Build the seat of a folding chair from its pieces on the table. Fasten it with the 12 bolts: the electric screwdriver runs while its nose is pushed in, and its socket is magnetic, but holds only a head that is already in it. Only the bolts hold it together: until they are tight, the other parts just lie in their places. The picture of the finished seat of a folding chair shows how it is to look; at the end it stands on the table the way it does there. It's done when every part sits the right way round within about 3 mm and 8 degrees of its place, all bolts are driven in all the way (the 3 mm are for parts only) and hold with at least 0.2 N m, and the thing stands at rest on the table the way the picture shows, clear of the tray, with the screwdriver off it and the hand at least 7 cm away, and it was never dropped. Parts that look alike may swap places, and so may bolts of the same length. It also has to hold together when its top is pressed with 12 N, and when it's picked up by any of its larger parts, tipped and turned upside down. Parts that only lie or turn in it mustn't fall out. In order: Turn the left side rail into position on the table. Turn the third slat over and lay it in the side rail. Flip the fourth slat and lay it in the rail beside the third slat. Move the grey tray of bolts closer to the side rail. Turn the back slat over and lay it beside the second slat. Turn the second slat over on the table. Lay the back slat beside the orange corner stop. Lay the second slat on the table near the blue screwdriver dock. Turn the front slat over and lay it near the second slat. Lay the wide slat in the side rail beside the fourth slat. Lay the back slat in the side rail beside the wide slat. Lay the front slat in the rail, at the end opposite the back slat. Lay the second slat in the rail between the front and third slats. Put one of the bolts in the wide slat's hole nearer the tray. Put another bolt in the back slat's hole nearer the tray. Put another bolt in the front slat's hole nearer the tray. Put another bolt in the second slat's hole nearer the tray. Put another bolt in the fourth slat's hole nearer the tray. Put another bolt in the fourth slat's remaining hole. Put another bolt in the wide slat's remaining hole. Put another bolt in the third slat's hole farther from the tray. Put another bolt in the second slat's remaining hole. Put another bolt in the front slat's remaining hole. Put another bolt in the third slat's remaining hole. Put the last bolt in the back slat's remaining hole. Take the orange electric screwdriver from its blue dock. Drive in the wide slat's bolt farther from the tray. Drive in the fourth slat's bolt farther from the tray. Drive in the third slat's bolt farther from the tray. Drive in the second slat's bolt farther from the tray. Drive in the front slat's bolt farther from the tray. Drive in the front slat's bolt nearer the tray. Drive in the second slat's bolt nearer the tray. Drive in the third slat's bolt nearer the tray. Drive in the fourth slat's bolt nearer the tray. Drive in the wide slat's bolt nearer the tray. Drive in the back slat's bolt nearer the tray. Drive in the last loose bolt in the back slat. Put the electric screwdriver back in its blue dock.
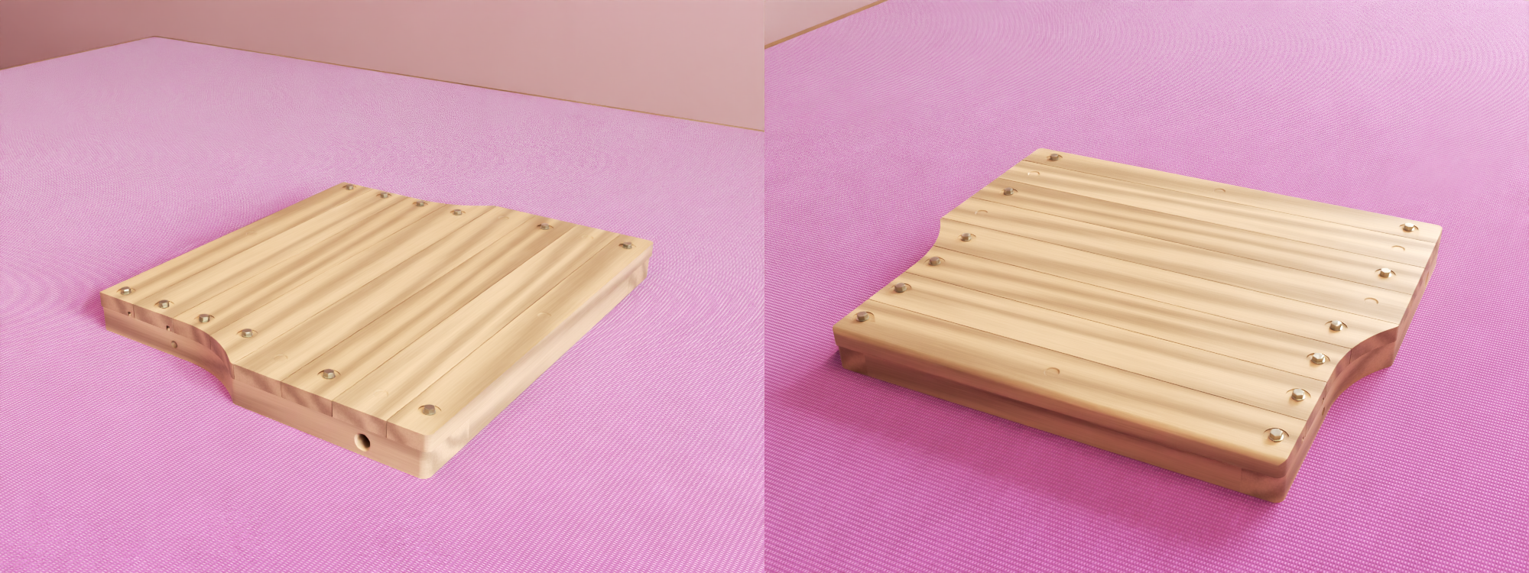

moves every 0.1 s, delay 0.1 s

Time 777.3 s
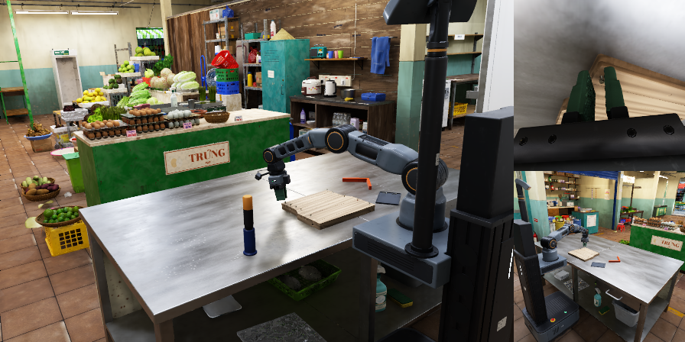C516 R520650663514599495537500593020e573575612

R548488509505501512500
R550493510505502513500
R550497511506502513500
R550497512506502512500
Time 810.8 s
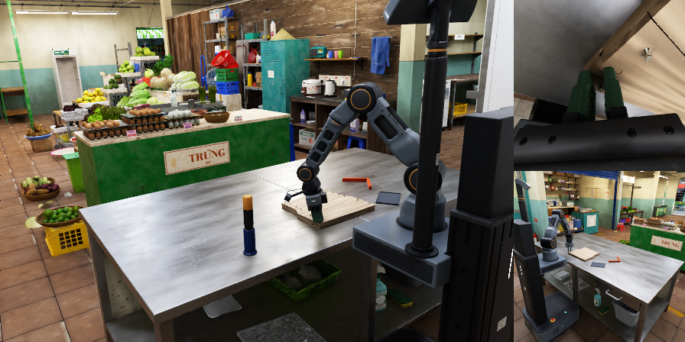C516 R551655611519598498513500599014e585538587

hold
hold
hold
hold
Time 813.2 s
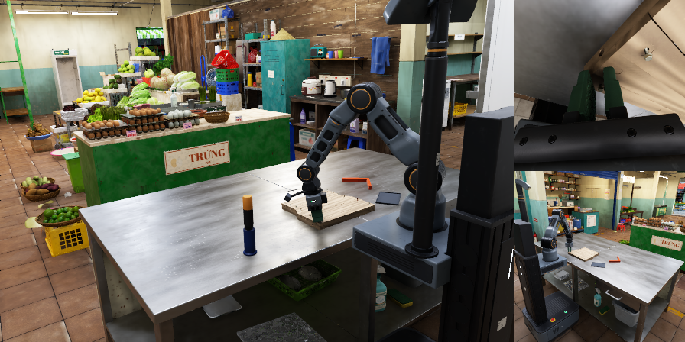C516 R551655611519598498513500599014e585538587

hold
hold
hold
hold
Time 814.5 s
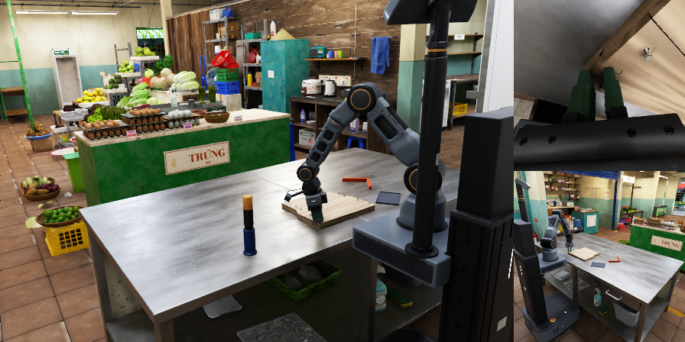C516 R551655611519598498513500599014e585538587

hold
hold
hold
hold
hold
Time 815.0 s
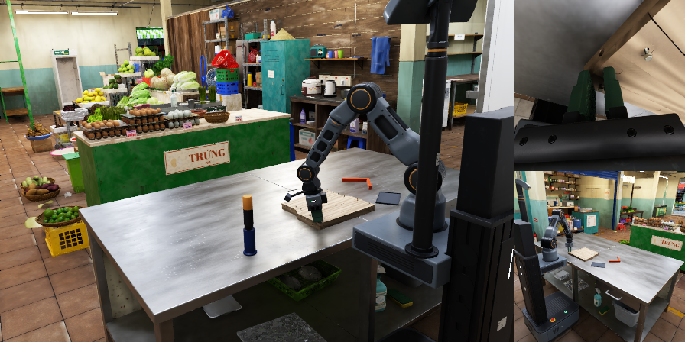C516 R551655611519598498513500599014e585538587

hold
hold
hold
hold
hold
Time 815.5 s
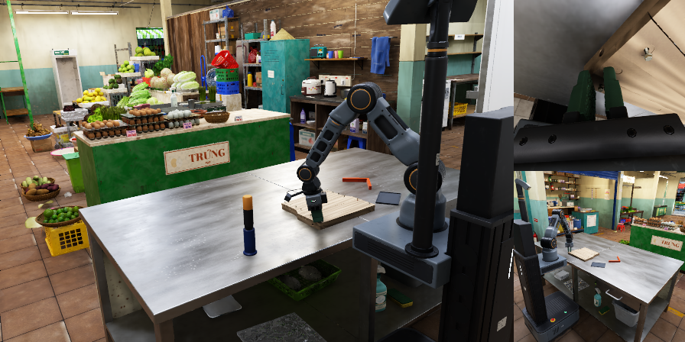C516 R551655611519598498513500599014e585538587

hold
hold
hold
hold
hold
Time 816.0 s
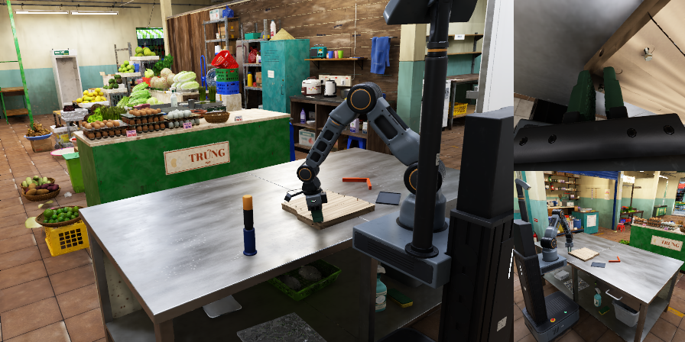C516 R551655611519598498513500599014e585538587

hold
hold
hold
hold
hold
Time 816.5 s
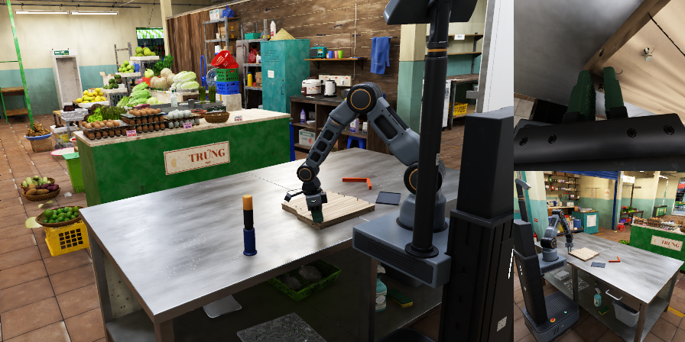C516 R551655611519598498513500599014e585538587

hold
hold
hold
hold
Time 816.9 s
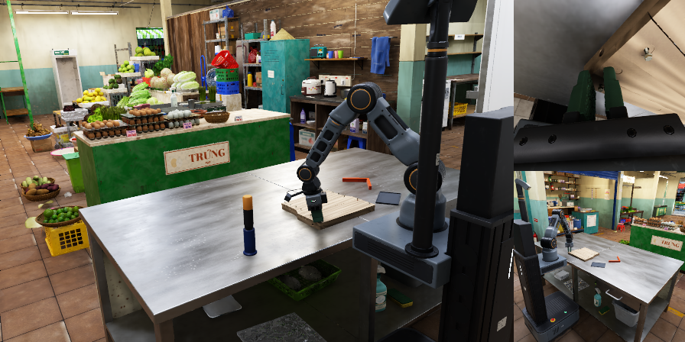C516 R551655611519598498513500599014e585538587

hold
hold
hold
hold
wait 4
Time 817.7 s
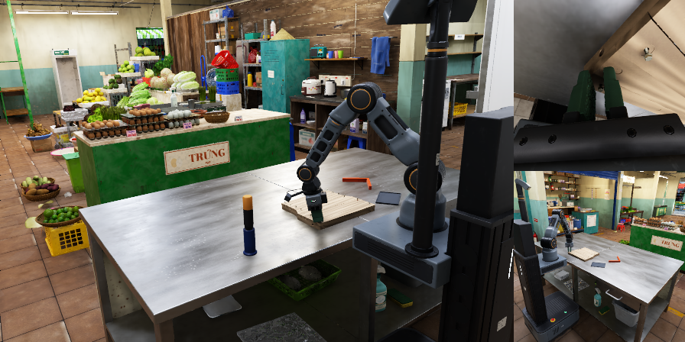C516 R551655611519598498513500599014e585538587

hold
hold
hold
hold
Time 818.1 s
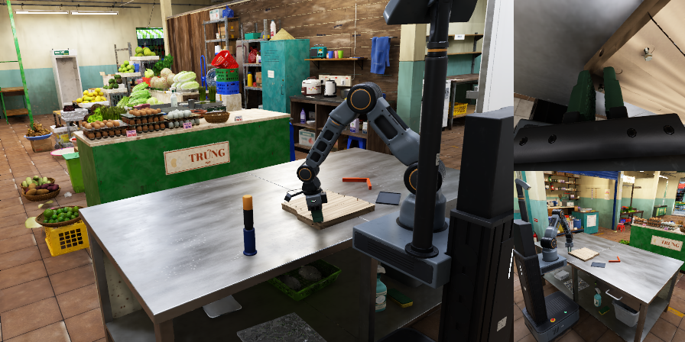C516 R551655611519598498513500599014e585538587

hold
hold
hold
hold
hold
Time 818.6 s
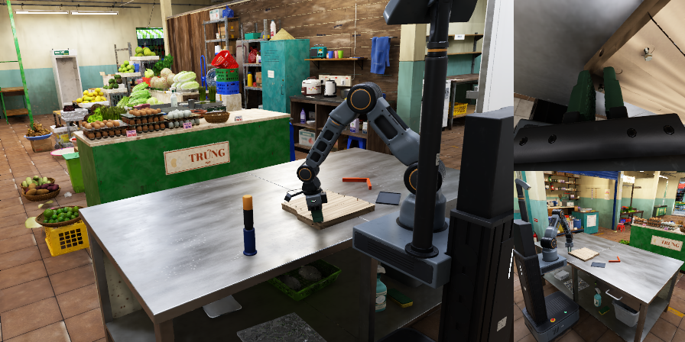C516 R551655611519598498513500599014e585538587

hold
hold
hold
hold
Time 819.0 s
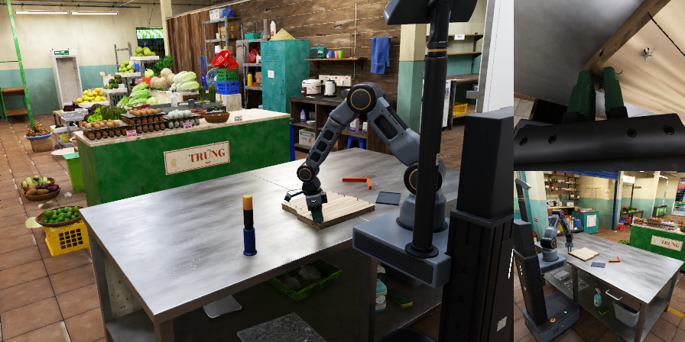C516 R551655611519598498513500599014e585538587

hold
hold
hold
hold
hold
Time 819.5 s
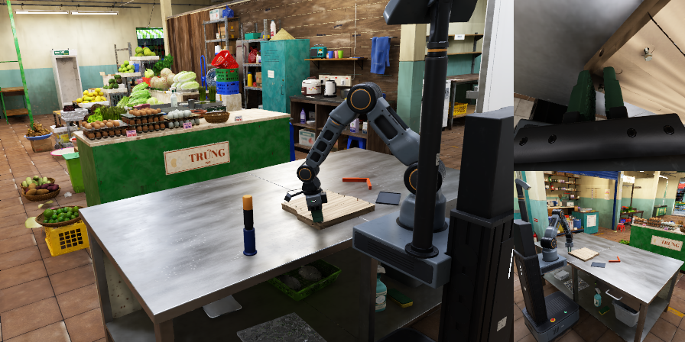C516 R551655611519598498513500599014e585538587

hold
hold
R499494499
R499483499
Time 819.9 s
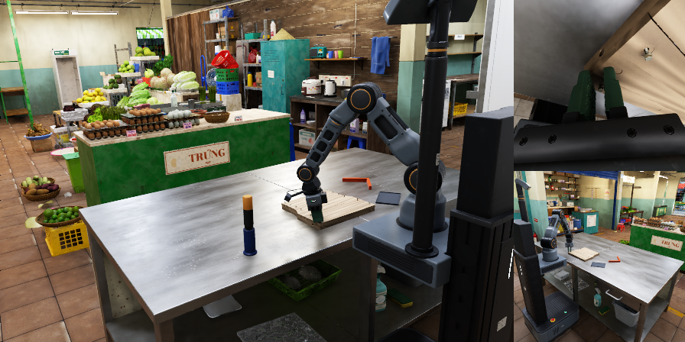C516 R551655611519598498513500599014e585538587

R498470494500499501540
R495459488500498503540
R492456480501496504540
R490460473501495505540
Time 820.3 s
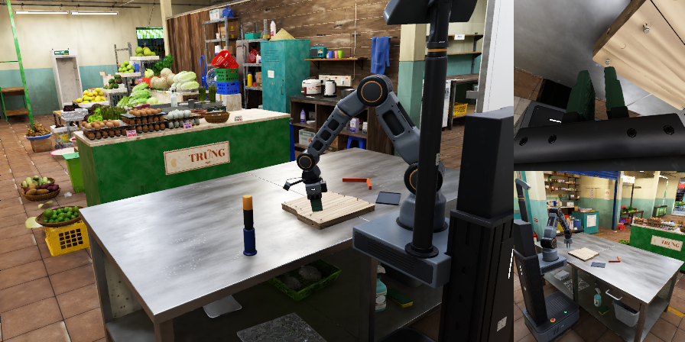C516 R550641607516599498511500599020e592532581

R487464467500494507540
R484466465500493508540
R479468466500493507537
R471470468500493507500
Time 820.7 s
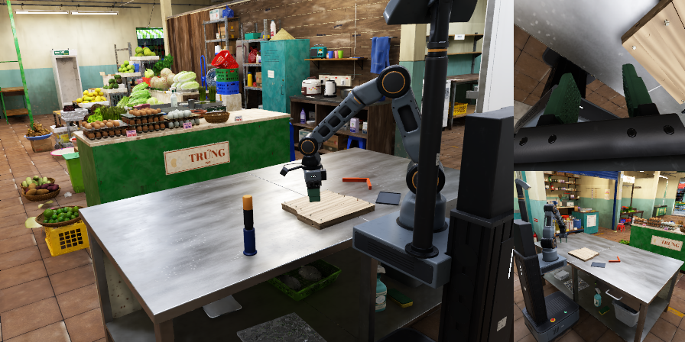C516 R544625593505600501502499600056e604524571

R463473471499494507500
R458475474499494507500
R454479477499495506500
R452484481499495506500
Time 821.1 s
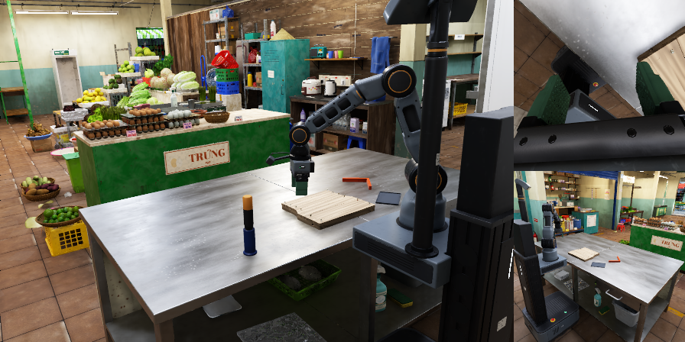C516 R528614580495600500492499600079e605524566

R450486485499495506500
R451487486499496506500
R451487486499496506500
R450487486499495505500
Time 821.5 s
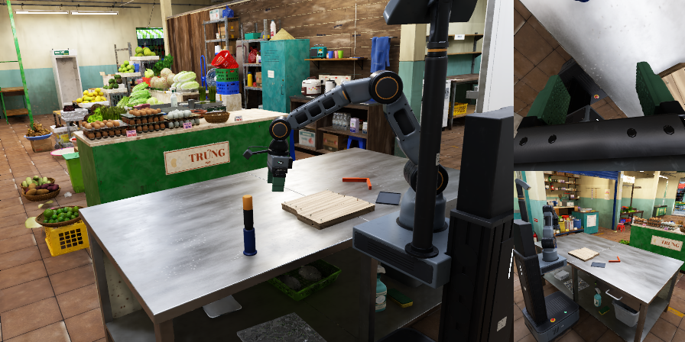C516 R507607573487599498486500599079e594528565

R454492487500496505500
R460502488500496505500
R472510492499497504500
R486514497
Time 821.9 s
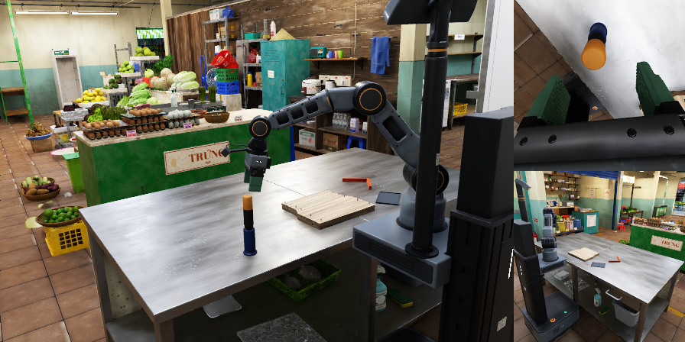C516 R489605567481598497479499598079e582535564

R495512499
R499506500
hold
hold
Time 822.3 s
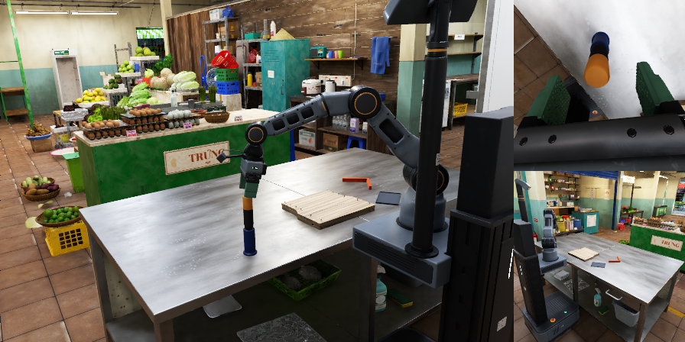C516 R486609566480598496479500598079e578538564

hold
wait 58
R500501500500500500468
R499509498
R498520497
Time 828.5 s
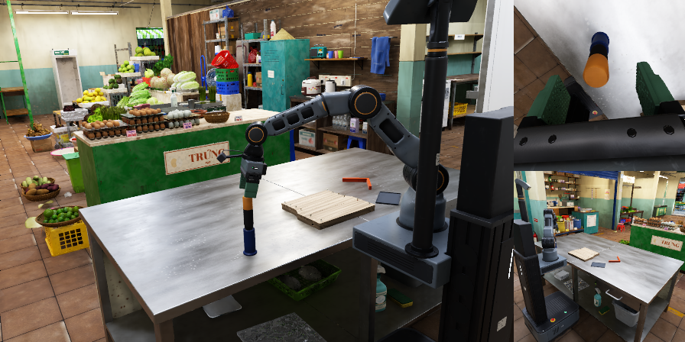C516 R486610566480598496479500598079e578538564

R497527497
R497528498
R499523499
R500516500
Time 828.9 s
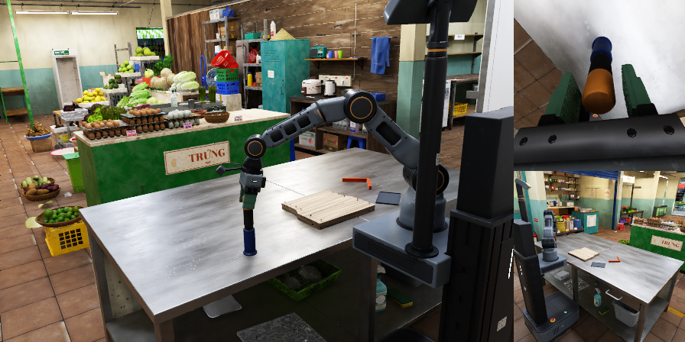C516 R485621565480598496479500598048e575541564

R500508500
hold
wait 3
R500499500500500500460
R500499500500500500460
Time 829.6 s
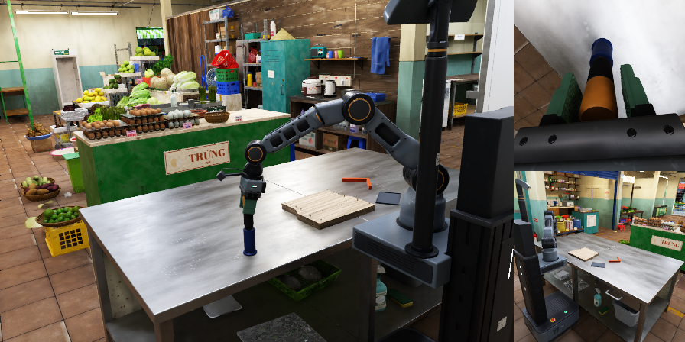C516 R485624565480598496479500598047e573543564

R500500500500500500460
hold
R501500500500500500460
R501500500500500500464
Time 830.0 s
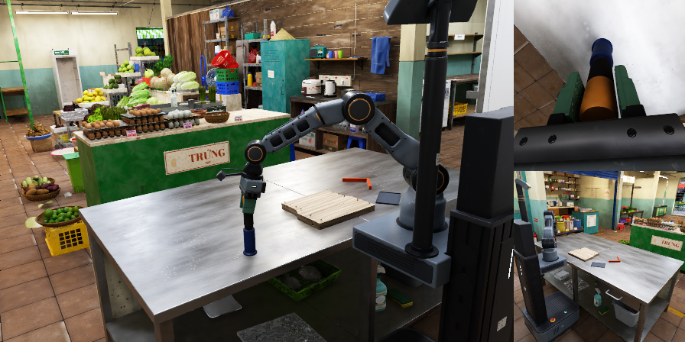C516 R485624565480598496479500598032e573543564

hold
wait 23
R500496500
R500488500
R500476500
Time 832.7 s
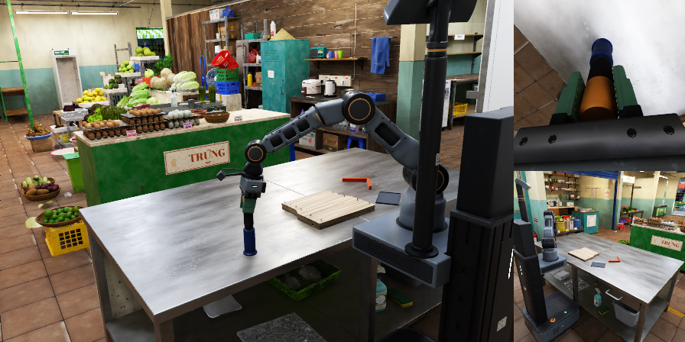C516 R485624565480598496479500598032e574542564

R500465500
R501459500
R501457500
R505461504
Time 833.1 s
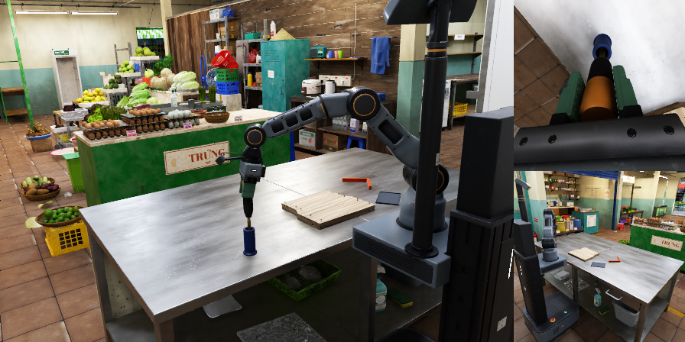C516 R485609565480598496479500598032e577539563

R516474514
R527487524500501500500
R534498531
R536505533500501500500
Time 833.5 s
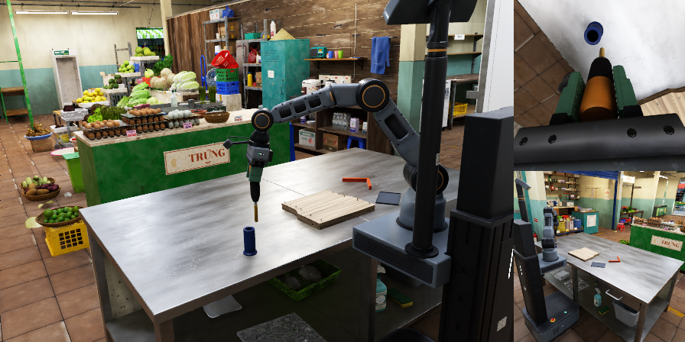C516 R493599572480598496480500598032e584533565

R537508534500501500500
R538509534500502500500
R538509535
R536509536
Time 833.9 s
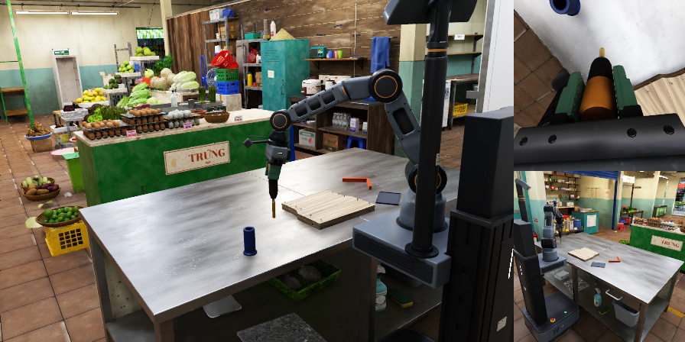C516 R509603587479598496482500598032e596527569

R536507537500501499500
R537507536501502499500
R537507535
R537508534500501500500
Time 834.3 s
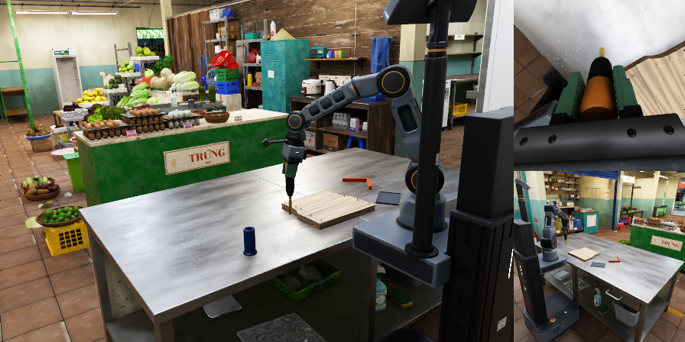C516 R525607603480598497483500599032e604524572

R538508534
R537508533500501500500
R534506530
R527506524501501499500
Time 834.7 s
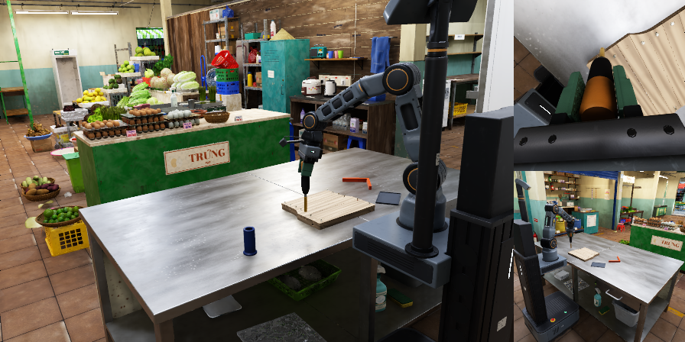C516 R540611618479598496485500599032e610523574

R517508515
R508508507500501500500
hold
hold
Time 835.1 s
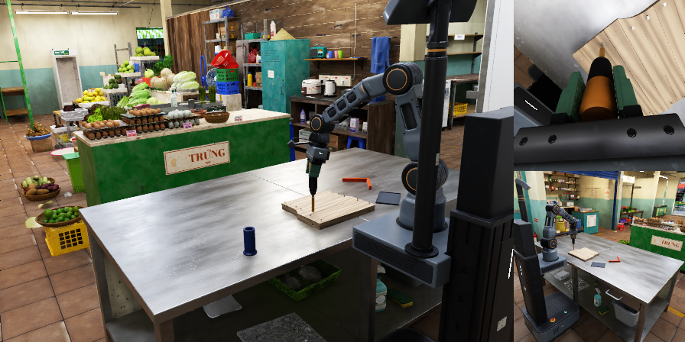C516 R547614624479598497486500599032e612523576

R500499500
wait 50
R499499500
R496499501
R494500501
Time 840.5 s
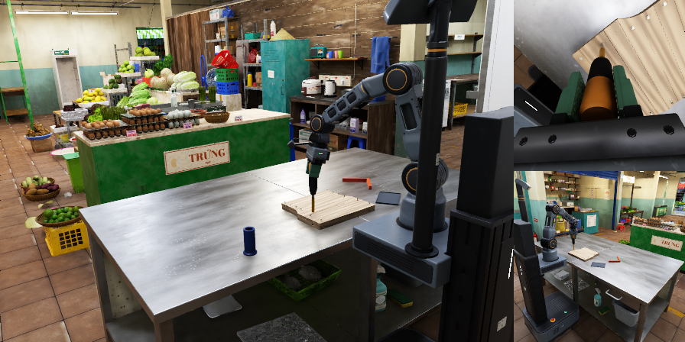C516 R547614624479598497486500599032e612523577

R495501500
R497502500
R499503500
R500504501
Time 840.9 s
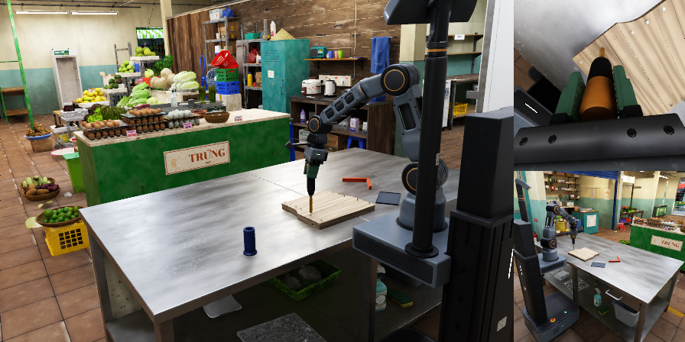C516 R545615624479598497486500599032e610524578

R500504500
R500503500
R500503500
R500504501
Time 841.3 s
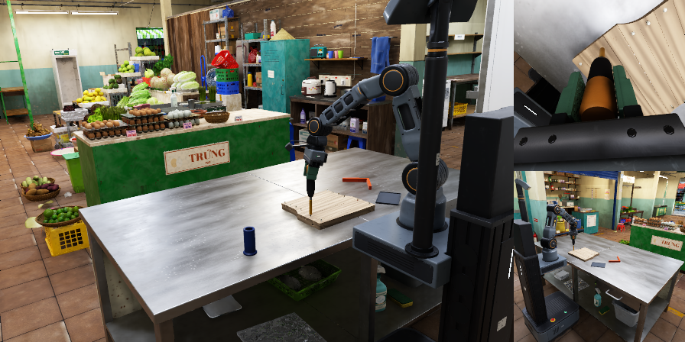C516 R544617624479598497486500599032e609524578

R499505501
R499506501
R499507501
R500507501
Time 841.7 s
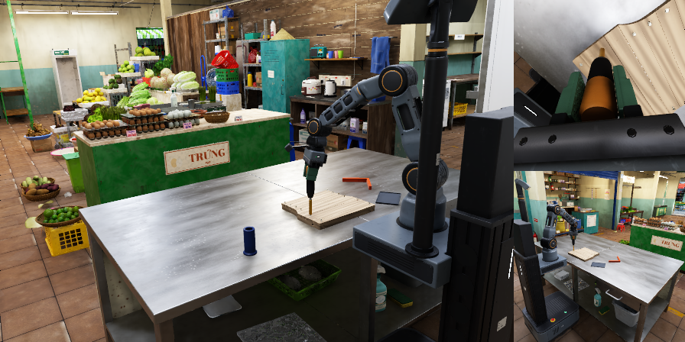C516 R544618624479598496486501599032e609524579

hold
R499505500
hold
hold
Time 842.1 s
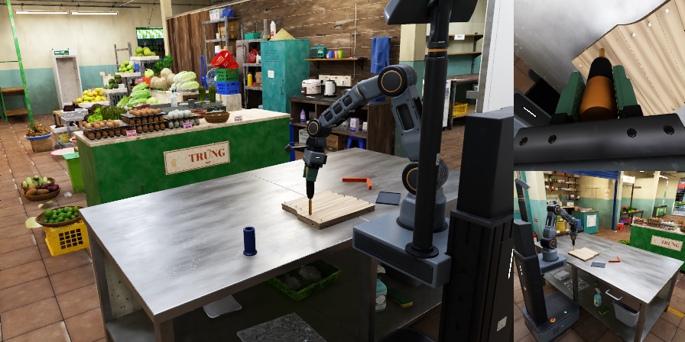C516 R544618624479598496486501599032e608524579

R500505500
hold
hold
hold
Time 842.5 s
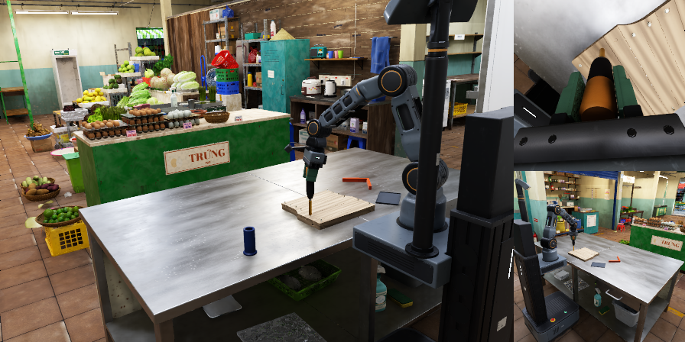C516 R544618624479598497486500599032e608524579

hold
hold
hold
hold
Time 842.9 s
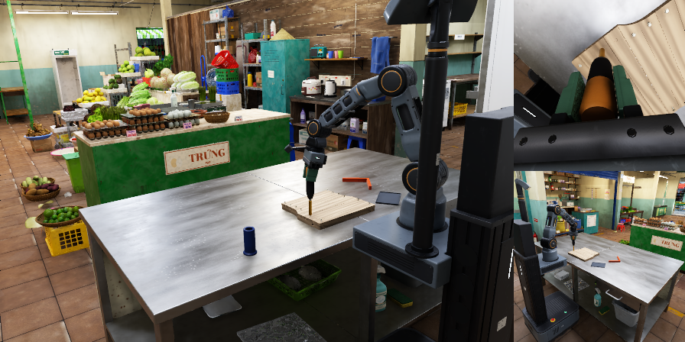C516 R544619624479598497486500599032e608524579

hold
hold
hold
R500505500
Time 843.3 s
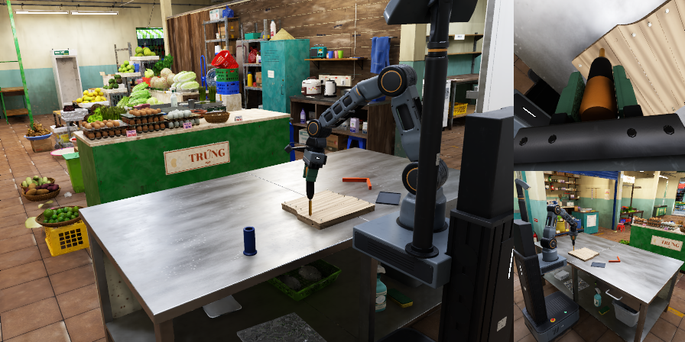C516 R544619624479598497486500599032e608524579

hold
R500505500
hold
hold
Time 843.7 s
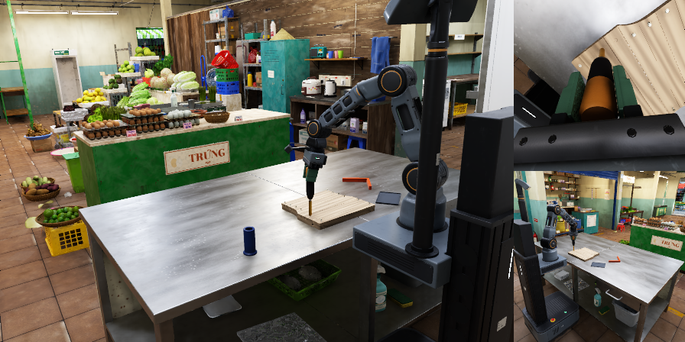C516 R544619624479598497486500599032e608524579

hold
hold
hold
hold
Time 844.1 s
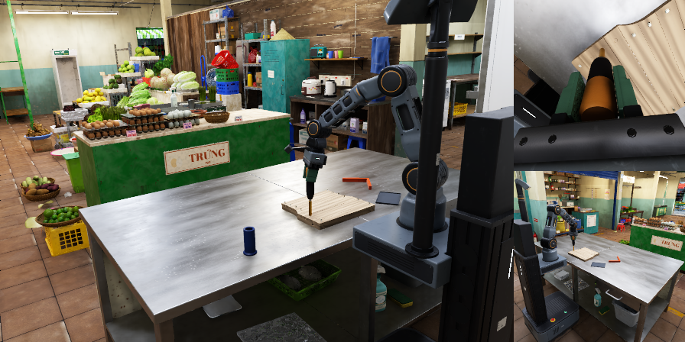C516 R544619624479598497486500599032e608524579

R500505501
hold
hold
hold
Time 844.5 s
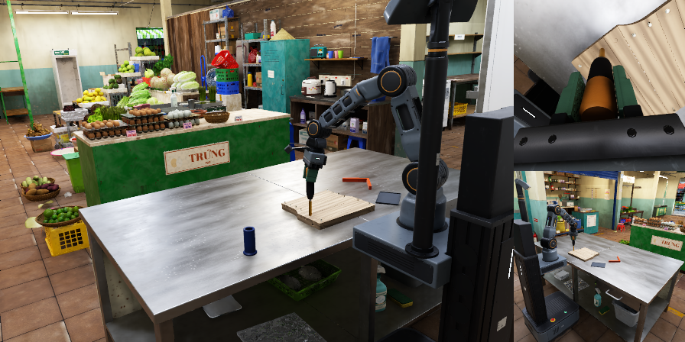C516 R544619624479598496486501599032e608525579

R500505500
hold
hold
R500505500
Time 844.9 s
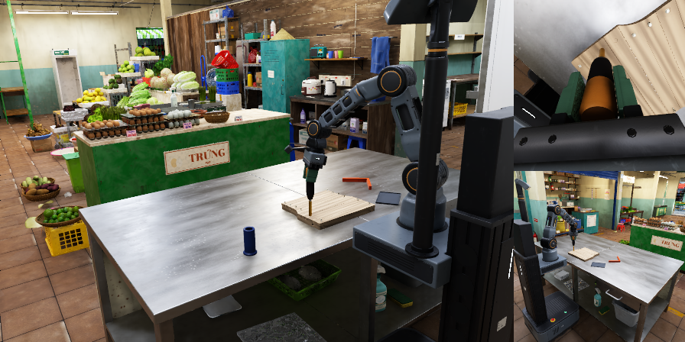C516 R544619624479598497486501599032e608525579

hold
R500505500
hold
R500505500
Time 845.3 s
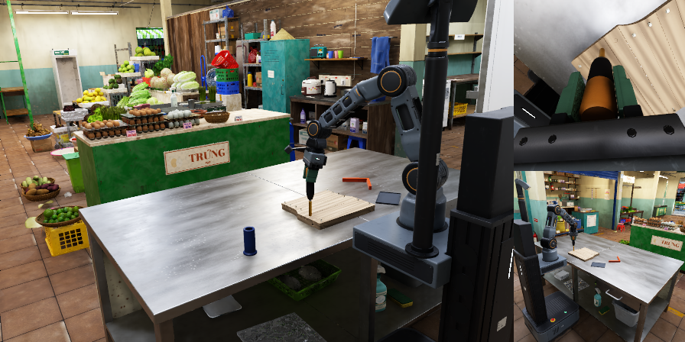C516 R544619624479598497486500599032e608525579

hold
R500505500
hold
R500505500
